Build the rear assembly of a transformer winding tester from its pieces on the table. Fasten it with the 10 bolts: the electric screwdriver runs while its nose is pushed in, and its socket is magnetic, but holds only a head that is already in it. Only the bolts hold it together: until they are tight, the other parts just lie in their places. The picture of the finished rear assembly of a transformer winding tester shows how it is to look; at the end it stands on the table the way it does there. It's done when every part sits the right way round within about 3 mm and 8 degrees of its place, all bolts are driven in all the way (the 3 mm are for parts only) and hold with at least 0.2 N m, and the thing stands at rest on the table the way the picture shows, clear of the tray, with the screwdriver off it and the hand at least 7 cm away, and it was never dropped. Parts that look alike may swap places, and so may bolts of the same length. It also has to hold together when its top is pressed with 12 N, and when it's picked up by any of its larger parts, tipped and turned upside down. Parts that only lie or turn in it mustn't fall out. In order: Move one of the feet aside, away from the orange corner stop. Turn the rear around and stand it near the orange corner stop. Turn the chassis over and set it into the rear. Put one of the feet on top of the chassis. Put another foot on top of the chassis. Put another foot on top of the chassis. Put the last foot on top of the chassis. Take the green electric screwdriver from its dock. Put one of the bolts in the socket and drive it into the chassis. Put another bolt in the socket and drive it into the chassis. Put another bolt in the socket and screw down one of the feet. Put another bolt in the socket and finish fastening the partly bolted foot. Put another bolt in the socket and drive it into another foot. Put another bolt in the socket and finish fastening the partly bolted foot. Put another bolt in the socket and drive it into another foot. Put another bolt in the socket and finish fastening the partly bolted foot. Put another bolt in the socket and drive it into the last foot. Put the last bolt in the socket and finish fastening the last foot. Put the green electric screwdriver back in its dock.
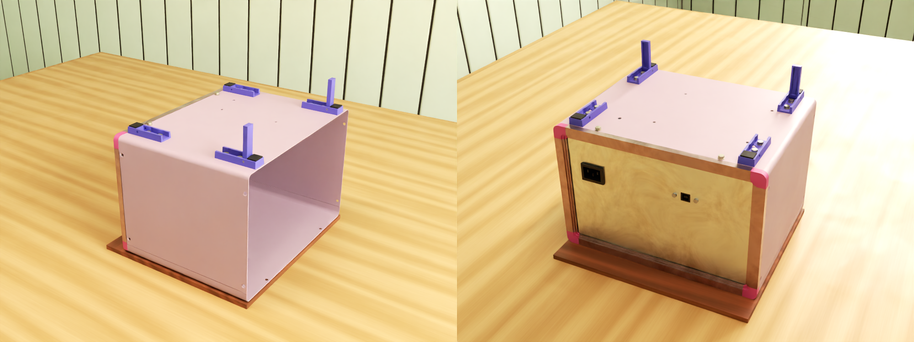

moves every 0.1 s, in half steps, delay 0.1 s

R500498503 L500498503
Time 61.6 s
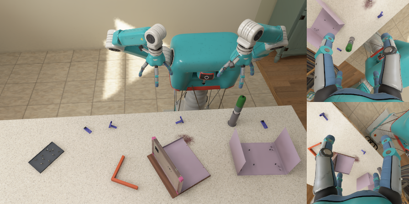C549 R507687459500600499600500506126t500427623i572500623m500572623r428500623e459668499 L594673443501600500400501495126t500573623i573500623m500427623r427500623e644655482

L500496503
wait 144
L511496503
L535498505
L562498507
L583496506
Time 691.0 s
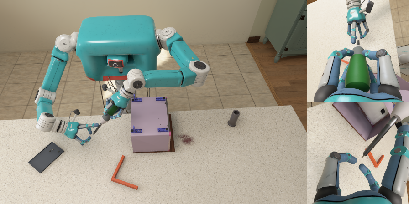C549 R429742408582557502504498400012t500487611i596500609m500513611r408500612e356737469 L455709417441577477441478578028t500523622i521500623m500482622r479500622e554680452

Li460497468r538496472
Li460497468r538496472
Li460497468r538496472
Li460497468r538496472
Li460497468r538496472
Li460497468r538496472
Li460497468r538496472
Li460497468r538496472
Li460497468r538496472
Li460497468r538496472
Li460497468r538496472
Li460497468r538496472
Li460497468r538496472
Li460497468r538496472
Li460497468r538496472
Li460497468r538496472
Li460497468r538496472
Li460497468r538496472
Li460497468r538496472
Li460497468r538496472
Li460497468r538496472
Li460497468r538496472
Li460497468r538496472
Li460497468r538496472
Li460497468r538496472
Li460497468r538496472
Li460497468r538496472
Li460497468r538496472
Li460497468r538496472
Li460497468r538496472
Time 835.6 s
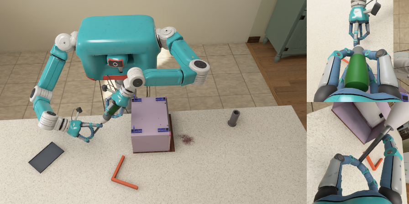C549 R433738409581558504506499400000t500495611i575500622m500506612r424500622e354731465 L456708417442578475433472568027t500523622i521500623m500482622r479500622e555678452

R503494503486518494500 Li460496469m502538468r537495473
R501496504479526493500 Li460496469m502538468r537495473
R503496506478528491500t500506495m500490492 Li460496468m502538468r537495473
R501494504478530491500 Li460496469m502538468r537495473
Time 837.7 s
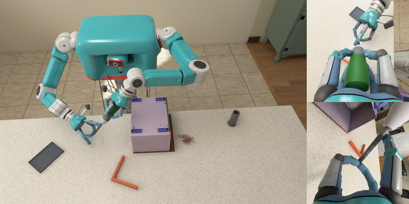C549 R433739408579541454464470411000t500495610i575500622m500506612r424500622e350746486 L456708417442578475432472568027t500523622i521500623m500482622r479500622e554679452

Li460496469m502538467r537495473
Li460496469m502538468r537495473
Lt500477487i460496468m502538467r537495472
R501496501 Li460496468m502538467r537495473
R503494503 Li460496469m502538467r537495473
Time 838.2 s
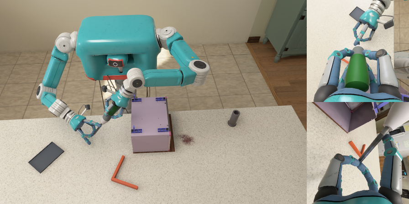C549 R433739408579541454464470411000t500495610i575500622m500506612r424500622e350746486 L456708417442578475433472568027t500523622i521500623m500482622r479500622e554679452

Rt500505497 Li460496469m502538468r537495473
Rt500505496m500490492 Li460496469m502538468r537495473
Rt500504497i502500499m500493494r498500499 Li460496469m502538468r537495473
Rt500499499i510500495m500498497r491500495 Li460496469m502538468r537495473
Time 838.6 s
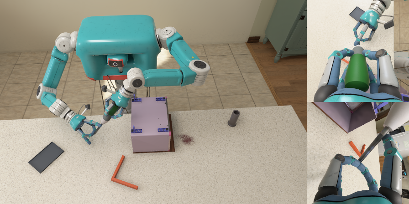C549 R433739408579541454464470411000t500496610i575500622m500504610r424500622e350746485 L456708417442578475432472568027t500523622i521500623m500482622r479500622e554679452

Rt500493501i516500491m500505500r488500493 Li460496469m502538468r537495473
Rt500491502i519500487m500508501r484500489 Li460496469m502538468r537495473
Ri512500492r487500490 Li460496468m502538467r537495473
Rt500496501i508500493r490500492 Li460496469m502538467r537495473
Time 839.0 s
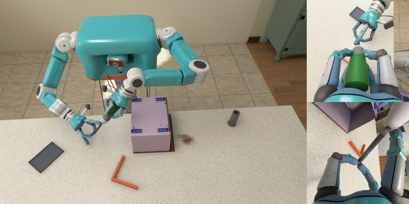C549 R433739408579541454464470411006t500490611i591500613m500509610r411500614e350746485 L456708417442578475433472568027t500523622i521500623m500482622r479500622e554679452

Ri504500496r495500496 Li460496469m502538467r537495473
Ri502500498 Li460496469m502538467r537495473
Li460496468m502538467r537495473
R496498501 Li460496468m502538467r537495473
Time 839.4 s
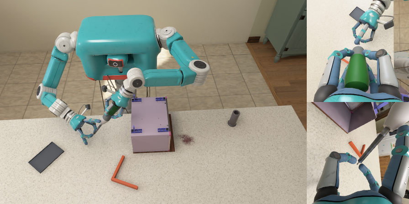C549 R433738408579541454464470411012t500487611i596500608m500512611r404500608e350746485 L456708417442578475433472568027t500523622i521500623m500482622r479500622e554679452

R493502501 Li460496469m502538467r537495473
R489506500 Li460496469m502538467r537495473
R486508500 Li460496469m502538467r537495473
R484506501 Li460496469m502538468r537495473
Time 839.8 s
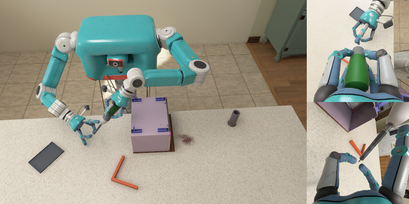C549 R431740408579541455464470411012t500487611i596500608m500512611r404500608e349746486 L456708417442578475433472568027t500523622i521500623m500482622r479500622e554679452

R486504503 Li460496469m502538468r537495473
R493500501 Li460496469m502538467r537495473
Li460496469m502538467r537495473
Li460496469m502538467r537495473
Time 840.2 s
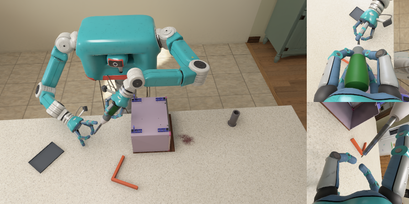C549 R429741408579541454464470411012t500487611i596500608m500512611r404500608e348746488 L456708417442578475433472568027t500523622i521500623m500482622r479500622e554679452

Li460496468m502538467r537495472
Li460496469m502538468r537495473
Li460496469m502538467r537495473
Li460496469m502538467r537495473
Li460496469m502538467r537495473
Li460496468m502538467r537495472
Li460496469m502538468r537495473
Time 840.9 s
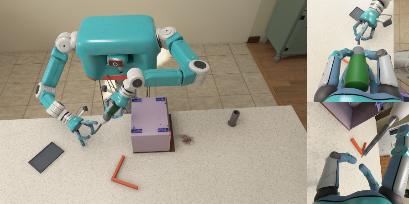C549 R429741408579541454464470411012t500487611i596500608m500512611r404500608e348746488 L456708417442578475433472568027t500523622i521500623m500482622r479500622e554679452

Li460496469m502538467r537495473
Li460496469m502538467r537495473
Li460496469m502538467r537495473
Li460496469m502538467r537495473
Li460496469m502538468r537495473
Li460496469m502538468r537495473
Li460496469m502538467r537495473
Li460496469m502538467r537495473
Li460496469m502538467r537495473
Li460496469m502538467r537495473
Li460496469m502538467r537495473
Li460496469m502538467r537495473
Li460496469m502538468r537495473
Li460496469m502538467r537495473
Li460496469m502538467r537495473
Li460496469m502538467r537495473
Li460496469m502538467r537495473
R496494504 L504492504i460496469m502538467r537495473
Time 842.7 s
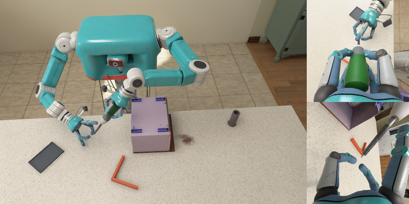C549 R429741408579541454464470411012t500487611i596500608m500512611r404500608e348746488 L456708417442578475433472568027t500523622i521500623m500482622r479500622e554679452

R477486514 L521482505i460496469m502538467r537495473
R456476521 L541468505503500497500i460496469m502538467r537495473
R446470510 L558454511504502493500i460496469m502538467r537495473
R448470495 L569446519504504493500i460496469m502538468r537495473
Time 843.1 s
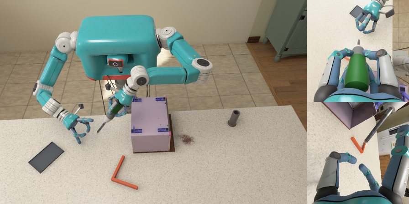C549 R423738410579541454464470411012t500487611i596500608m500512611r404500609e344745490 L462704417443579476432472568027t500523622i521500623m500482622r479500622e558677453

R456474487 L577444525504502493500i460496469m502538468r537495473
R471478487 L582444527506502492500i460496469m502538467r537495473
R485486493 L583446528506502492500i460496469m502538467r537495473
Re503504497 L583448531504502493500i460496469m502538467r537495473
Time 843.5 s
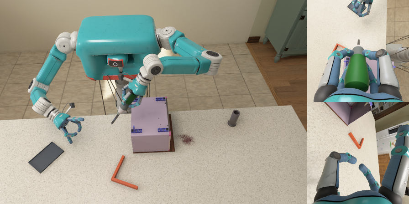C549 R415734407579541454464470411012t500487611i596500608m500512611r404500609e339741490 L478694422447583480432473568027t500523622i521500623m500482622r479500622e568671460

L583450534504502493500i460496469m502538467r537495473
L583452534504502493500i460496469m502538467r537495473
R499496501 L581454535506502494500i460496469m502538467r537495473
L583458540507502493500i460496469m502538467r537495473e544478554
